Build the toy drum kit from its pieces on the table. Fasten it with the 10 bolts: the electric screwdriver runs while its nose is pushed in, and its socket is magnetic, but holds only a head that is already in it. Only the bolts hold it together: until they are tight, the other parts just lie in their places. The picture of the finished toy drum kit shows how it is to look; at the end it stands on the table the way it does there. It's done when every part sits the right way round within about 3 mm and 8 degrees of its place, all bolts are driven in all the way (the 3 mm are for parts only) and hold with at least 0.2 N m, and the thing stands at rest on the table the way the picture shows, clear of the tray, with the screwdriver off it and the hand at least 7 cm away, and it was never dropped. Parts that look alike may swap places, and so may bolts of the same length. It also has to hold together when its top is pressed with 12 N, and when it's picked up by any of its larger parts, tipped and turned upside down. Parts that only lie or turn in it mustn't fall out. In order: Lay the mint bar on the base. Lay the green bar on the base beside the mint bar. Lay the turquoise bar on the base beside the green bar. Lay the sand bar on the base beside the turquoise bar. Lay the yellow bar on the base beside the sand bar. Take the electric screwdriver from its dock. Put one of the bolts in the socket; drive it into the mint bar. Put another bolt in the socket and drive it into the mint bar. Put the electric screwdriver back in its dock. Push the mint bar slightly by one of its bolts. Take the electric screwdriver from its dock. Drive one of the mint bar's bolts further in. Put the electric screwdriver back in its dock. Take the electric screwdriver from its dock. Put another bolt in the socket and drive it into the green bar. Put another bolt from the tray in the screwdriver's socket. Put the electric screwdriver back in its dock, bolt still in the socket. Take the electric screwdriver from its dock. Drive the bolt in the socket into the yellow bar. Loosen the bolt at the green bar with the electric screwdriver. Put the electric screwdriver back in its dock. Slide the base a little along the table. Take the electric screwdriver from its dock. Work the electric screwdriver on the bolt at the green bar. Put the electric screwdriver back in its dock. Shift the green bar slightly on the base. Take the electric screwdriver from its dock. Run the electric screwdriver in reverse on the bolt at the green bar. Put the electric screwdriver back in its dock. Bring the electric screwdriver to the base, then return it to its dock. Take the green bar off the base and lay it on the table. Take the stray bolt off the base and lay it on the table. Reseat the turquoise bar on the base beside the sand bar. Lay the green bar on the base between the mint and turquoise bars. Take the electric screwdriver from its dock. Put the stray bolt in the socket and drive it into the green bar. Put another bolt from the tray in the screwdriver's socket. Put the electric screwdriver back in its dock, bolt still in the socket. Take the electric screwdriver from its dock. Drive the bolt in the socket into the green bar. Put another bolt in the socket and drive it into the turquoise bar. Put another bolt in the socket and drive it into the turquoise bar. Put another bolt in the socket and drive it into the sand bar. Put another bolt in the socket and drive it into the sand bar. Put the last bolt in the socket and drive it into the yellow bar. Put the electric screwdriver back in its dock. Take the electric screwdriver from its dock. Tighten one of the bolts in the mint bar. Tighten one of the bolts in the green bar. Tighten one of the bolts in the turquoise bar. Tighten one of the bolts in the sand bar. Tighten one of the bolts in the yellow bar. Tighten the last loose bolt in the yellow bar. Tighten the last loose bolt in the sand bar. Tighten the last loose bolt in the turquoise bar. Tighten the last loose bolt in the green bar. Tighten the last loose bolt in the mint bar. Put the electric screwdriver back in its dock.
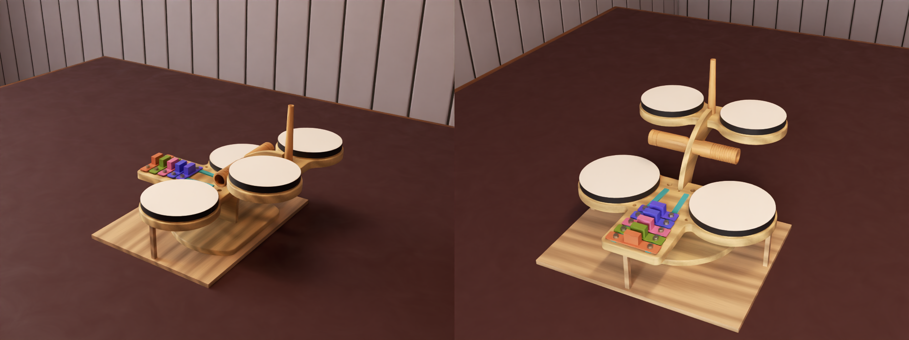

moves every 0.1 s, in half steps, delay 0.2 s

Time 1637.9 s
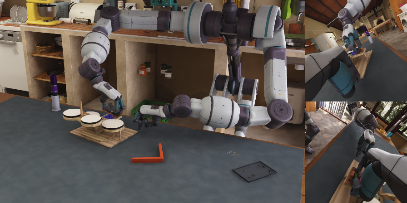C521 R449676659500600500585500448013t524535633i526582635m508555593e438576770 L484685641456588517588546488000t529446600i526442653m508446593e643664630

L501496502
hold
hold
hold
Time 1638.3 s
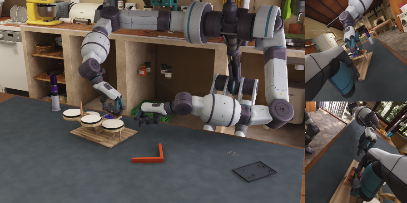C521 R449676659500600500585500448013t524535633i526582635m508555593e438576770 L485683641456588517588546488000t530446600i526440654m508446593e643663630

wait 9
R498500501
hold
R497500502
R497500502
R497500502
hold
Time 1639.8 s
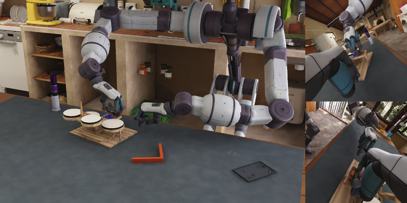C521 R449676660500600500585500448013t524535633i526582635m508555593e438576770 L485683641456588517588546488000t530446600i526440654m508446593e643663630

R498500501
R497500502
hold
R497500502
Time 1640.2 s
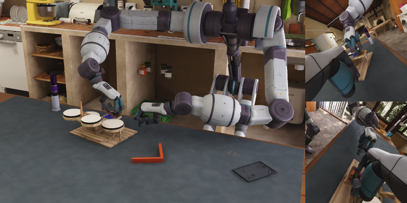C521 R448676660500600500585500448013t524535633i526582635m508555593e438576770 L485683641456588517588546488000t530446600i526440654m508446593e643663630

hold
R497502502
R496502500
hold
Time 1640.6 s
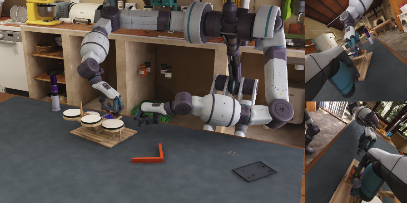C521 R448676660500600500585500448013t524535633i526582635m508555593e438576771 L485683641456588517588546488000t530446600i526440654m508446593e643663630

R497500502i500499500
hold
hold
hold
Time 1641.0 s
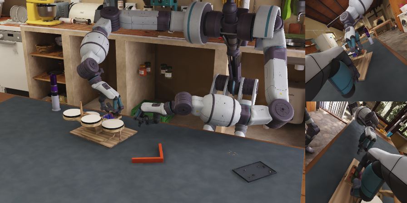C521 R447676661500600500585500448013t524535633i526582635m508555593e438576771 L485683641456588517588546488000t529446600i526440654m508446593e643663630

hold
hold
hold
hold
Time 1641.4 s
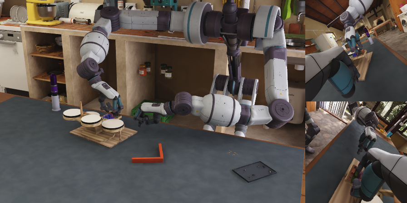C521 R447676661500600500585500448013t524535633i526582635m508555593e438576771 L485683641456588517588546488000t529446600i526440654m508446593e643663630

hold
hold
hold
hold
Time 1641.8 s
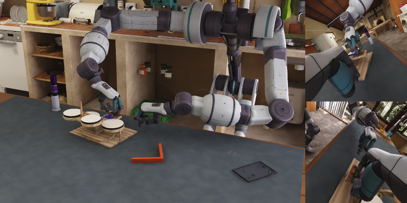C521 R447676661500600500585500448013t524535633i526582635m508555593e438576771 L485683641456588517588546488000t529446600i526440654m508446593e643663630

hold
hold
hold
hold
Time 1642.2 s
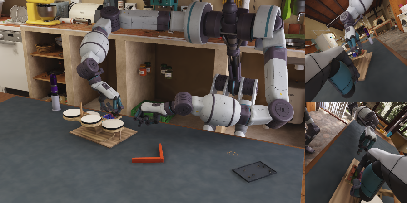C521 R447676661500600500585500448013t524535633i526582635m508555593e438576771 L485683641456588517588546488000t529446600i526440654m508446593e643663630

hold
hold
hold
hold
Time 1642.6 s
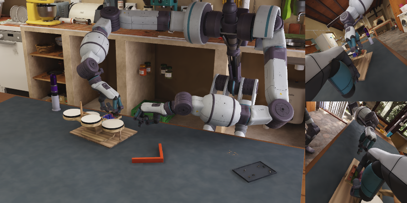C521 R447676661500600500585500448013t524535633i526582635m508555593e438576771 L485683641456588517588546488000t529446600i526440654m508446593e643663630

hold
hold
hold
hold
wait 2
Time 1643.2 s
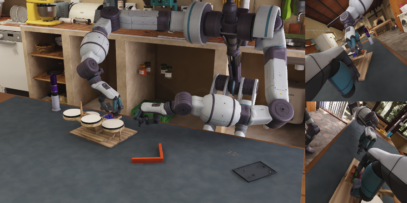C521 R447676661500600500585500448013t524535633i526582635m508555593e438576771 L485683641456588517588546488000t529446600i526440654m508446593e643663630

hold
hold
hold
hold
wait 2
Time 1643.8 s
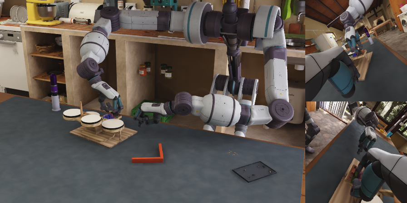C521 R447676661500600500585500448013t524535633i526582635m508555593e438576771 L485683641456588517588546488000t529446600i526440654m508446593e643663630

hold
hold
hold
hold
hold
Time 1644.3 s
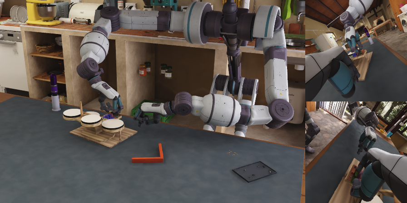C521 R447676661500600500585500448013t524535633i526582635m508555593e438576771 L485683641456588517588546488000t529446600i526440654m508446593e643663630

hold
hold
hold
hold
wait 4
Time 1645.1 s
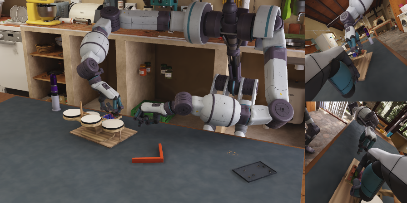C521 R447676661500600500585500448013t524535633i526582635m508555593e438576771 L485683641456588517588546488000t529446600i526440654m508446593e643663630

hold
hold
hold
hold
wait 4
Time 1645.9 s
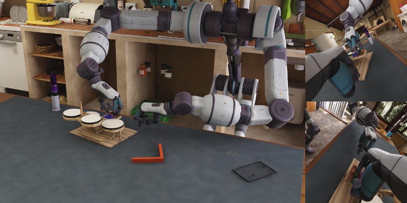C521 R447676661500600500585500448013t524535633i526582635m508555593e438576771 L485683641456588517588546488000t529446600i526440654m508446593e643663630

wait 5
R498500501
hold
R497500502
R497502502
R495502503
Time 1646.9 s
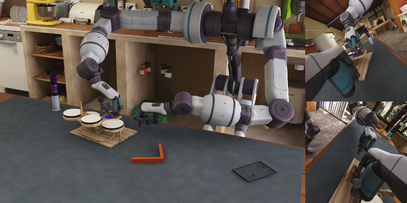C521 R447676661500600500585500448013t524535633i526582635m508555593e438576771 L485683641456588517588546488000t529446600i526440654m508446593e643663630

hold
R497500502
R497500502
hold
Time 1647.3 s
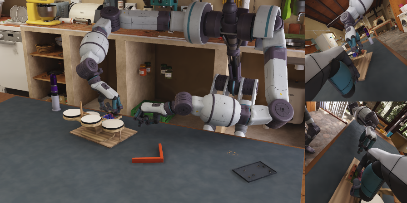C521 R446677661500600500585500448013t524535633i526582635m508555593e438576771 L485683641456588517588546488000t529446600i526440654m508446593e643663630

R498500501
R498500501
R497500502
hold
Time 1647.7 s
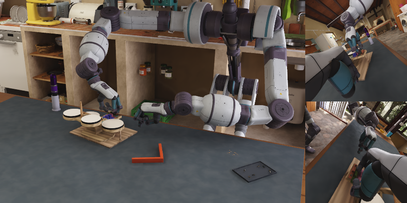C521 R445677662500600500585500448013t524535633i526582635m508555593e438577771 L485683641456588517588546488000t529446600i526440654m508446593e643663630

hold
hold
hold
hold
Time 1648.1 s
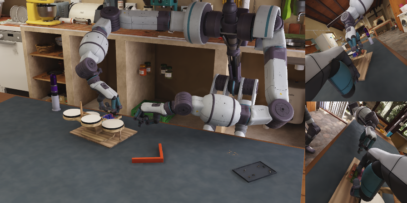C521 R445677662500600500585500448013t524535633i526582635m508555593e438577772 L485683641456588517588546488000t529446600i526440654m508446593e643663630

hold
hold
hold
hold
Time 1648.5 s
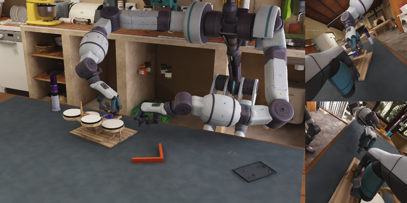C521 R445677662500600500585500448013t524535633i526582635m508555593e438577771 L485683641456588517588546488000t529446600i526440654m508446593e643663630

hold
R500498500
hold
R500496500
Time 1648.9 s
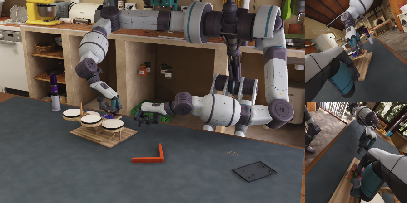C521 R445676662500600500585500448013t524535633i526582635m508555593e438577772 L485683641456588517588546488000t529446600i526440654m508446593e643663630

R500490500
R501482494
R500478486
R500476477
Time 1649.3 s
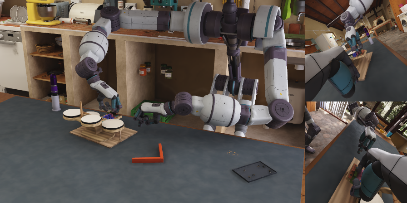C521 R445674661500600500585500448013t524535633i526582635m508555593e439576772 L485683641456588517588546488000t529446600i526440654m508446593e643663630

R496478467
R495480465
R496484472
R496488482
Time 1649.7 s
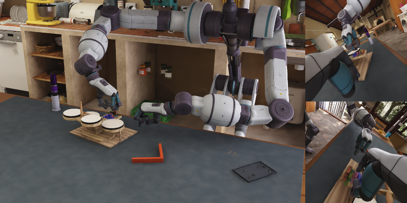C521 R445670656500600500585500448013t524535633i526582635m508555593e438574767 L485683641456588517588546488000t529446600i526440654m508446593e643663630

L500500500
hold
hold
hold
